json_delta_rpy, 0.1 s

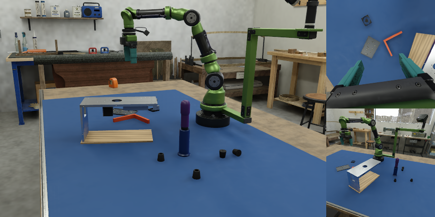R 352 -241 301, -3 0 -100, -1 100 0, 94. Camera 768 1223 473, -36 -89 -27, -93 38 1

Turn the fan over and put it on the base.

{"arm": {"position": {"x": -8.9, "y": -2.9, "z": -13.9}, "rotation": {"roll": -0.2, "pitch": 3.5, "yaw": 0.9}}}
